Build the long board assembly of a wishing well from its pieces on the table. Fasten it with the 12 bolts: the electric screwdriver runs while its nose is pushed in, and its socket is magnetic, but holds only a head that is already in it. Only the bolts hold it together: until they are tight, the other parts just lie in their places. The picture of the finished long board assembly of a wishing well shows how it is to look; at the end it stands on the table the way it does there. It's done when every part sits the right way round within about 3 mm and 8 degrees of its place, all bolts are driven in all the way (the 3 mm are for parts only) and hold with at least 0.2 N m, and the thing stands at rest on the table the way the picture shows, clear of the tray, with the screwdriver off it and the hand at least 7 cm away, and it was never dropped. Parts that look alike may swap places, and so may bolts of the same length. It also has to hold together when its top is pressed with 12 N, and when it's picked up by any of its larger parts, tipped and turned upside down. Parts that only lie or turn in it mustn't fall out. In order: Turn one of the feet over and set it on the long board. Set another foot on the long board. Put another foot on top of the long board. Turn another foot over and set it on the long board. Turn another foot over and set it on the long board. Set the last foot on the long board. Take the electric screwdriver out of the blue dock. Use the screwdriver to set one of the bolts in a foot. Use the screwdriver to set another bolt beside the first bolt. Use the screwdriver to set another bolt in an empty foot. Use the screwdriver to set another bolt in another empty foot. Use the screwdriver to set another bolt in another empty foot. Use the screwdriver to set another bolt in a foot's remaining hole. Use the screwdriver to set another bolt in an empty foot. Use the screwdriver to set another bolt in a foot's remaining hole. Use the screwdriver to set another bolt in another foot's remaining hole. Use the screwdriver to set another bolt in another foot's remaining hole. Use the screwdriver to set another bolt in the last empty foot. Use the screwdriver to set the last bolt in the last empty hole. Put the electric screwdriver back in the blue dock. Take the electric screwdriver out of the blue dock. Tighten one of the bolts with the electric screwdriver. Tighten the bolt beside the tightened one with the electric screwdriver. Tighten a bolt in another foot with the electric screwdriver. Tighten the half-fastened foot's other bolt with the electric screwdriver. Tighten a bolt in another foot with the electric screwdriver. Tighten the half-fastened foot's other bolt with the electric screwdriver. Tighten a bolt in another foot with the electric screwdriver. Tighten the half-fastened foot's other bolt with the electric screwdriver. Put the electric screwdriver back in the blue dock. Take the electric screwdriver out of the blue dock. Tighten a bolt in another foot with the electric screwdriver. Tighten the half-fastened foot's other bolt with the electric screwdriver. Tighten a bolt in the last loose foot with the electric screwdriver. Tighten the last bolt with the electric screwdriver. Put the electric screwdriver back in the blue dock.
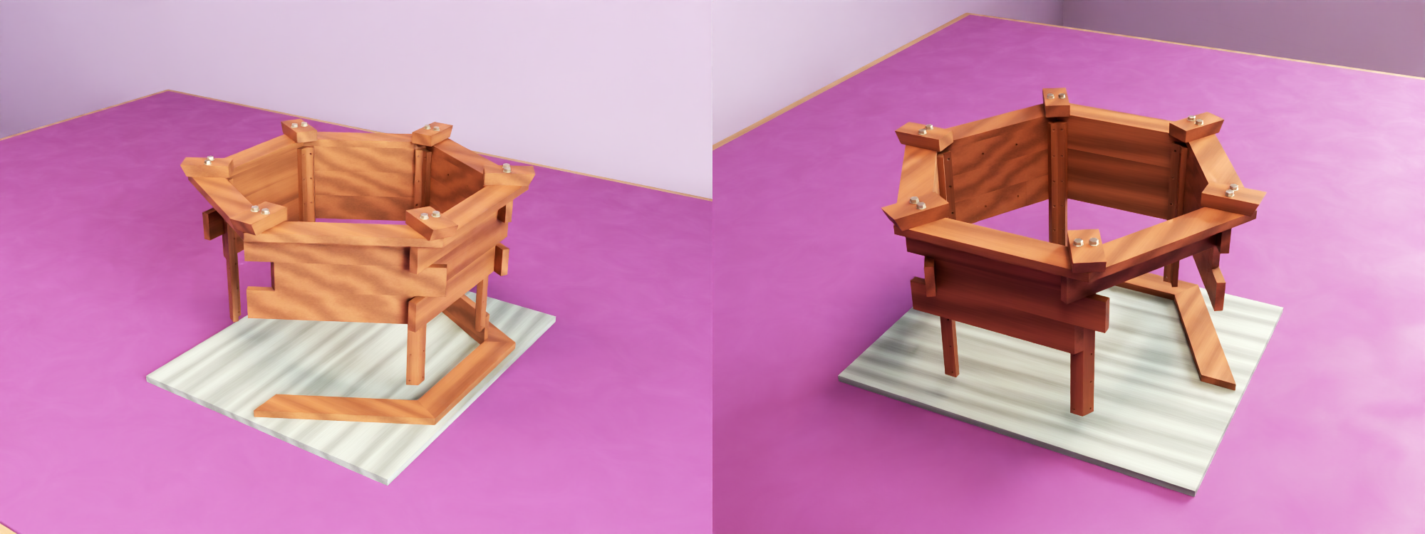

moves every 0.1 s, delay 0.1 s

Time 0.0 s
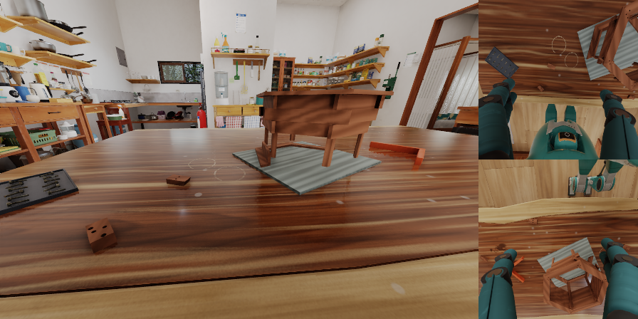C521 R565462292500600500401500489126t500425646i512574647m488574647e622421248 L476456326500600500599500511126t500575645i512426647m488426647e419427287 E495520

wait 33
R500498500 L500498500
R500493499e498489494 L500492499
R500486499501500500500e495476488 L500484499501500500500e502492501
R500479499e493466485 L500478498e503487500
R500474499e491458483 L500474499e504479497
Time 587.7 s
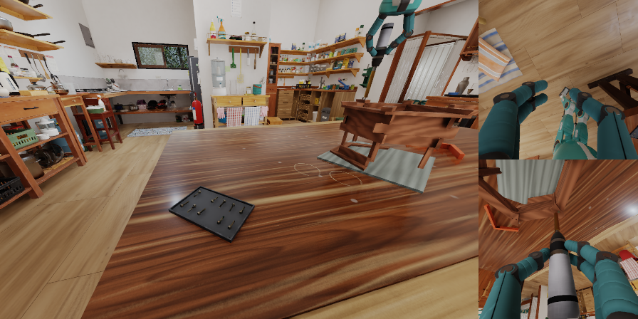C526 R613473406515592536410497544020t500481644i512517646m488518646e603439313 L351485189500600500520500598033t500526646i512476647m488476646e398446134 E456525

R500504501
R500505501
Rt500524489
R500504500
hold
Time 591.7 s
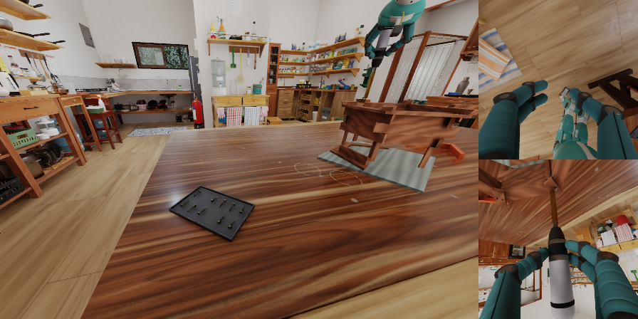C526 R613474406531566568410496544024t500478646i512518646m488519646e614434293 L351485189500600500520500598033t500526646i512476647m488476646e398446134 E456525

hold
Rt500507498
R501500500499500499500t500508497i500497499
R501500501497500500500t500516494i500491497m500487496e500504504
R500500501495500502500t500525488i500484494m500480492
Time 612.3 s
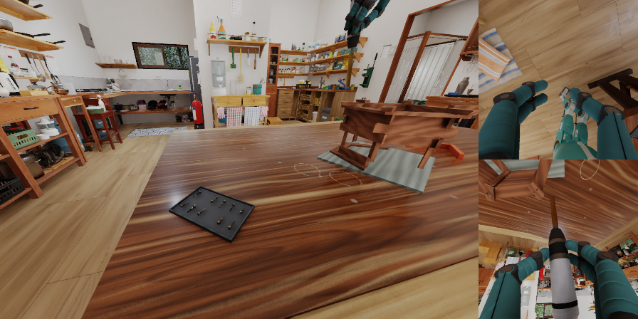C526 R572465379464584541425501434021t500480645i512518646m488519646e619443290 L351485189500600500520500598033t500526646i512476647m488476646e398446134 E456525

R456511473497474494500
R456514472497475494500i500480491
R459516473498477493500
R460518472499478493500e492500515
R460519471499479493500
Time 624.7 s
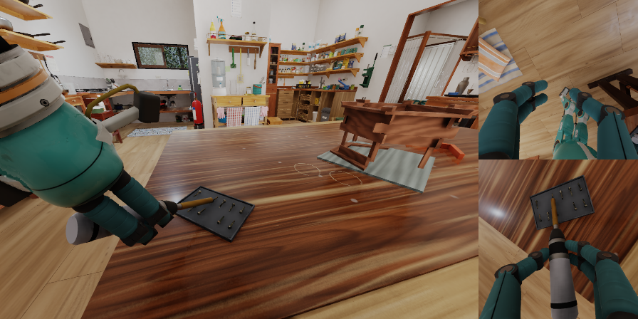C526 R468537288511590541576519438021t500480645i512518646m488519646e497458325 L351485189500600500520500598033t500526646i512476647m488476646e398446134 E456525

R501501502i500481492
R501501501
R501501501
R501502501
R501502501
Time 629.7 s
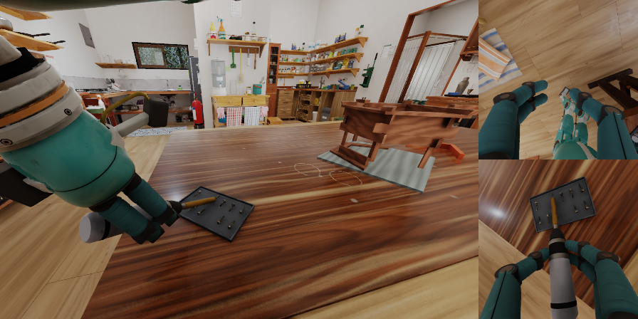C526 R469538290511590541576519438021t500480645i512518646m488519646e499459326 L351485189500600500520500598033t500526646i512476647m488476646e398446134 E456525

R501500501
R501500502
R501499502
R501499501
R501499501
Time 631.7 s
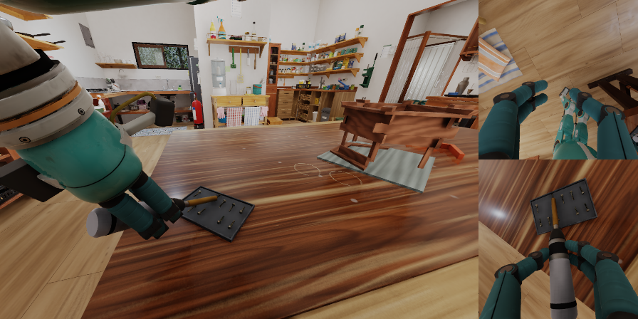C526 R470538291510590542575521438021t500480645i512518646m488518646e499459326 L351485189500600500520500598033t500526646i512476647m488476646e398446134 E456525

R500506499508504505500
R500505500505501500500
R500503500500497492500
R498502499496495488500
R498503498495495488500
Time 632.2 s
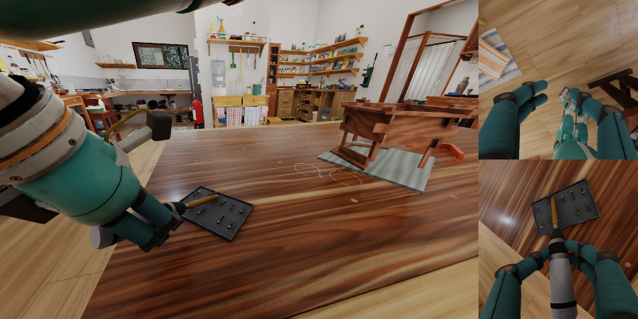C526 R470541291512586549575525439021t500480645i512518646m488518646e495461323 L351485189500600500520500598033t500526646i512476647m488476646e398446134 E456525

R499503498500498494500
R500504498506501502500e490501491
R500505498508502505500e488499489
R500505498507502503500e488497488
R500503499504501501500e490495490
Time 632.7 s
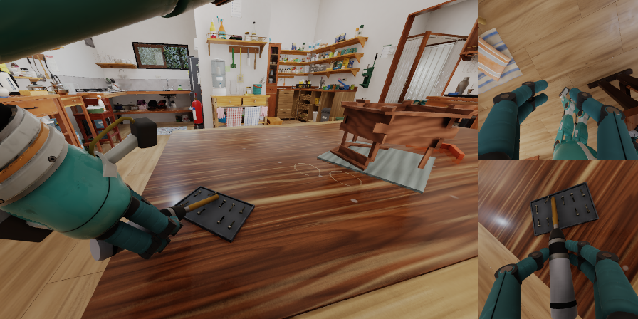C526 R469543290517583552578521441021t500480645i512518646m488518646e491462319 L351485189500600500520500598033t500526646i512476647m488476646e398446134 E456525

R499501499
R499500498e496496496
R498497496
R498496495
R497494495
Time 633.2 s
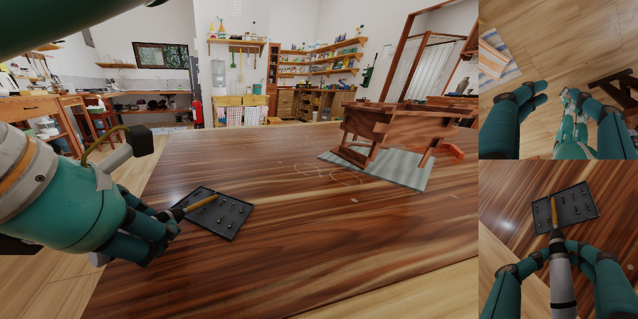C526 R469544289517582555577524441021t500480645i512518646m488518646e487460316 L351485189500600500520500598033t500526646i512476647m488476646e398446134 E456525

R497493493
R498492491
R500493487
R501493484
R501495489
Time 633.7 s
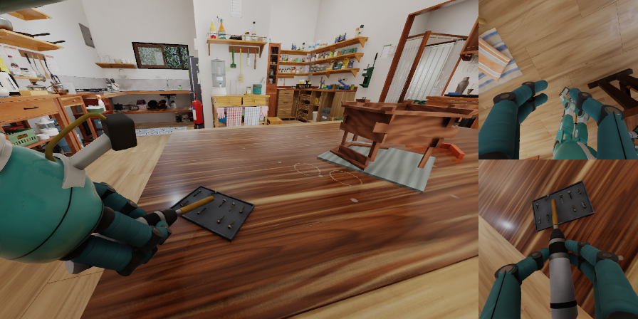C526 R468540285517582555577524441021t500480645i512518646m488518646e485458313 L351485189500600500520500598033t500526646i512476647m488476646e398446134 E456525

R501498496
hold
hold
hold
hold
hold
hold
hold
hold
hold
hold
hold
hold
hold
hold
hold
hold
hold
hold
hold
hold
hold
Ri500481492
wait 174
R499498500
R497491501500502500500e500487498
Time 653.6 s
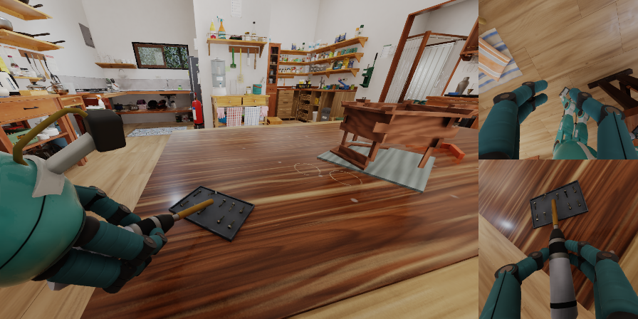C526 R468539282517582555577524441021t500480645i512518646m488518646e484458312 L351485189500600500520500598033t500526646i512476647m488476646e398446134 E456525

R493483503499506500500e501475496
R486479509498513500500
R479479515497520499500
R475479521496525499500
R475478525496526500500
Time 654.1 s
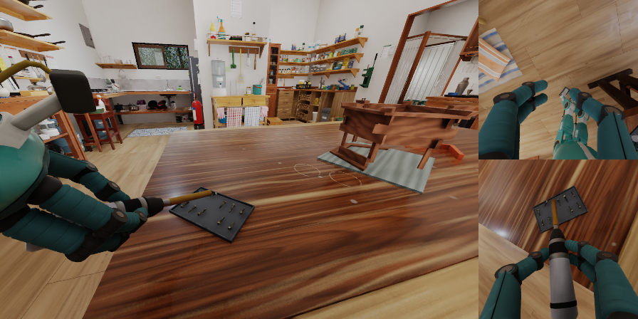C526 R463532286527583549565522427021t500480645i512518646m488518646e486451312 L351486189500600500520500598033t500526646i512476647m488476646e398446134 E456525

R478478527496526501500
R481479529496527502500
R484479532496527502500e508488505
R487479533497526502500
R490477532497526503500e509490506
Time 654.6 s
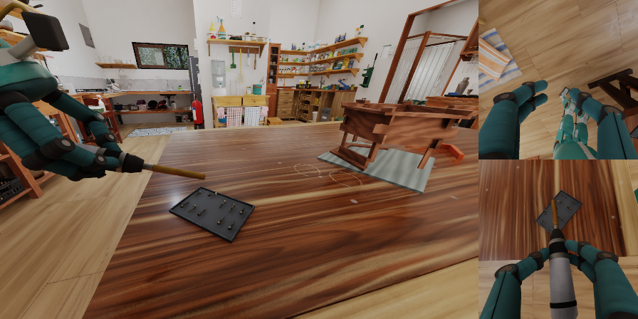C526 R452521300545587523521515403021t500480645i512518646m488518646e490448317 L351485189500600500520500598033t500526646i512476647m488476646e398446134 E456525

R495480531497526503500
R498480532498526503500
R501481531498526503500
R505480529498526503500
R508479528498526504500
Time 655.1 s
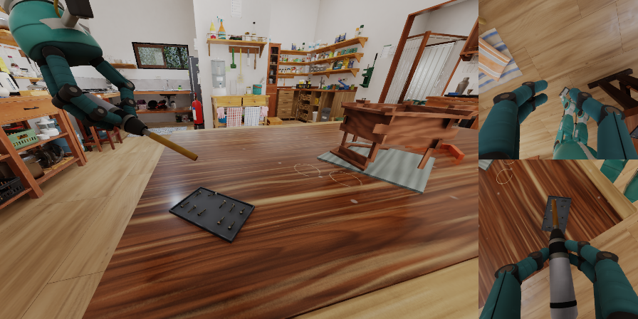C526 R449510317544590495471509405021t500480645i512518646m488518646e497445321 L351485189500600500520500598033t500526646i512476647m488476646e398446134 E456525

R511479527498527504500
R513479525499526504500
R516479523499526504500
R517480520499525504500
R517482516500523503500
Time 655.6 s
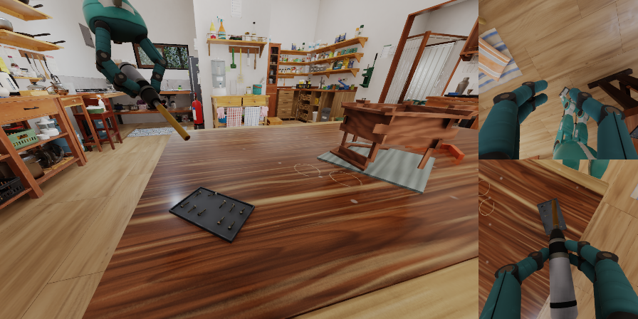C526 R454499330529592473428502431021t500480645i512518646m488518646e510441329 L351485189500600500520500598033t500526646i512476647m488476646e398446134 E456525

R517483512500521503500
R514486508500517503500
R511488506500514502500
R505487503500508501500
R500487500
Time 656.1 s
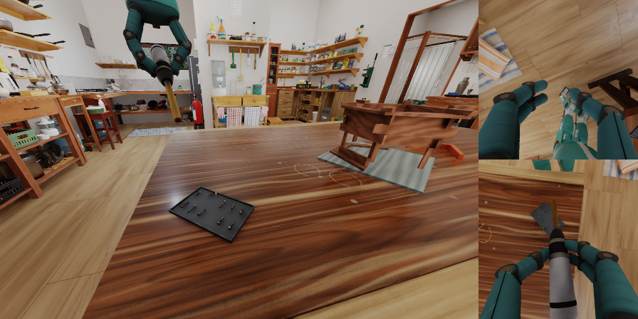C526 R462491336512593465408497461021t500480645i512518646m488518646e526437334 L351485189500600500520500598033t500526646i512476647m488476646e398446134 E456525

R498491499
hold
hold
hold
hold
hold
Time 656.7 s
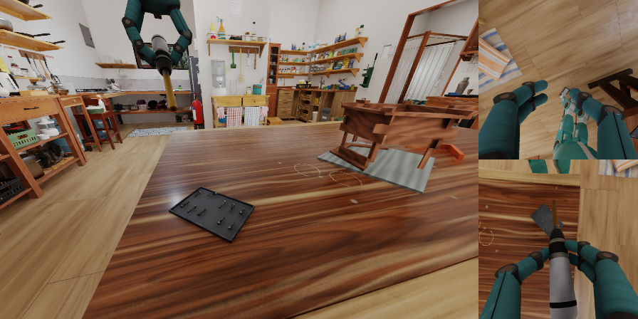C526 R462487337511593465407497463021t500480645i512518646m488518646e526436334 L351485189500600500520500598033t500526646i512476647m488476646e398446134 E456525

hold
hold
hold
hold
hold
hold
hold
hold
hold
hold
hold
hold
hold
hold
hold
hold
hold
hold
hold
hold
hold
hold
hold
hold
hold
hold
hold
hold
hold
hold
hold
hold
hold
hold
Ri500480492
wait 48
Rm500478491
hold
hold
hold
hold
hold
hold
hold
hold
hold
hold
hold
hold
hold
hold
hold
hold
hold
hold
hold
hold
hold
hold
hold
hold
hold
hold
hold
hold
hold
hold
hold
hold
hold
hold
hold
hold
hold
hold
B499500502
B495497511
B488493525
B481489540
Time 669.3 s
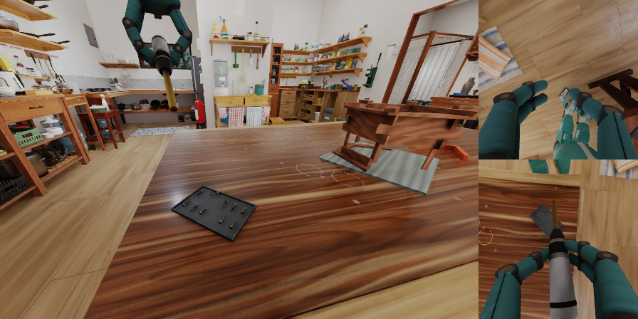C526 R462487337511593465407497463021t500480645i512518646m488518646e528436334 L351486189501600500520500598033t500526646i512476647m488476646e397446135 E456525

B475485553
B471482563
B469480568
B468480570
B469480568
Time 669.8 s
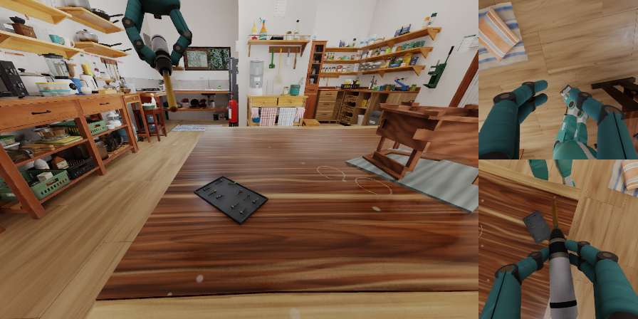C526 R462487336511593465407497463021t500480645i512518646m488518646e528436334 L351485189500600500520500598033t500526646i512476647m488476646e395446138 E456525

B472482563
B476485552
B482489539
R498500501 B489494524
hold
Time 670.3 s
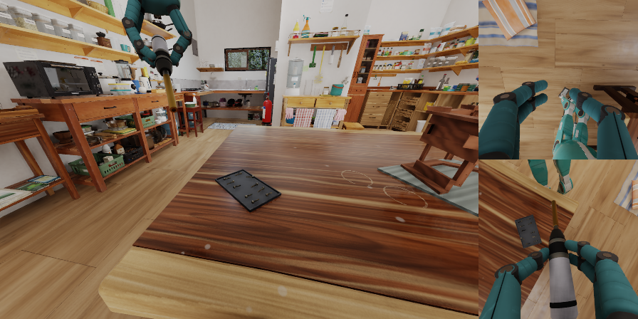C526 R462487336511593465407497463021t500480645i512518646m488518646e526436334 L351485189500600500520500598033t500526646i512476647m488476646e397446135 E456525

hold
hold
hold
hold
hold
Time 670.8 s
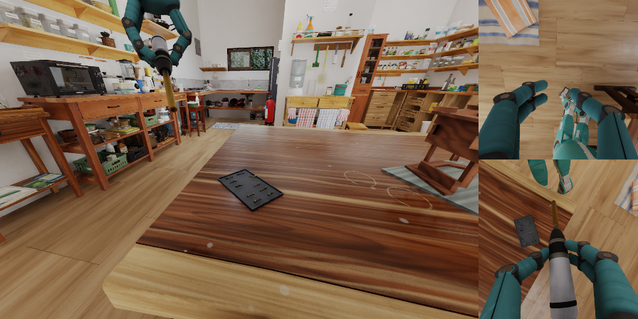C526 R462487336511593465407497463021t500480645i512518646m488518646e526436334 L351485189500600500520500598033t500526646i512476647m488476646e398446134 E456525

hold
hold
hold
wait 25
R500497500
R500489498501498499500
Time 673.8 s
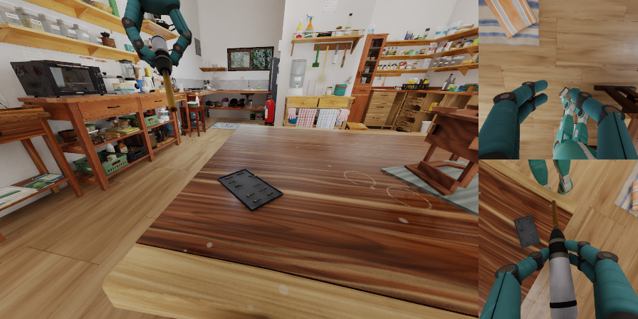C526 R462487336511593465407497463021t500480645i512518646m488518646e526436334 L351485189500600500520500598033t500526646i512476647m488476646e398446134 E456525

R501482494502494498500
R502490487503487497500
R503504481505480495500
R505517478506476493500
R506524478506475493500
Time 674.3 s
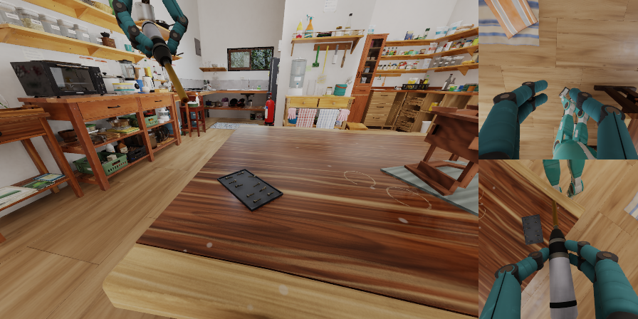C526 R463484332521594473416504446021t500480645i512518646m488518646e523433332 L351485189500600500520500598033t500526646i512476647m488476646e398446134 E456525

R507528478504475494500
R508528478503474495500
R509529478503473495500
R510529478502474495500
R511530478501474495500
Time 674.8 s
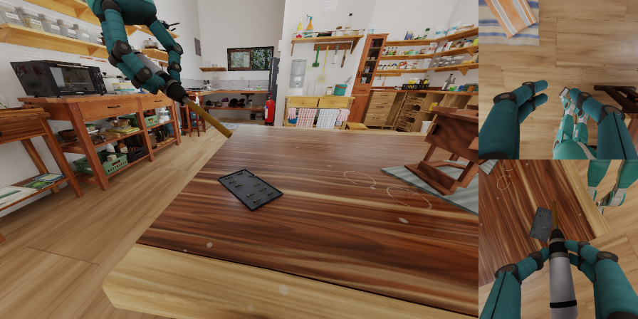C526 R468499320539592497452517414021t500480645i512518646m488518646e518436331 L351485189500600500520500598033t500526646i512476647m488476646e398446134 E456525

R512530479501474495500
R513529479500473495500
R513528479499473496500e489507497
R513528480498474496500
R514527481498475496500
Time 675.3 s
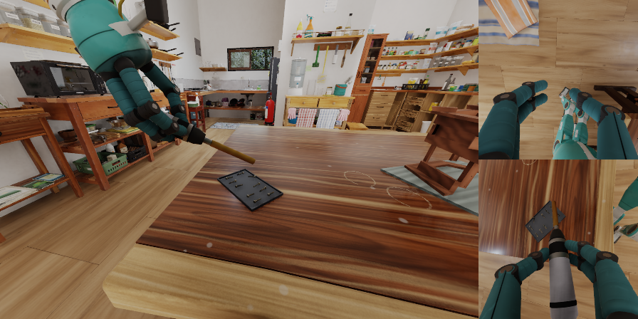C526 R475515309543588519501521402021t500480645i512518646m488518646e513441330 L351486189500600500520500598033t500526646i512476647m488476646e398446134 E456525

R513525482497478496500
R512521484497480497500
R511519487498483498500
R509517489498487498500
R505515493498493499500
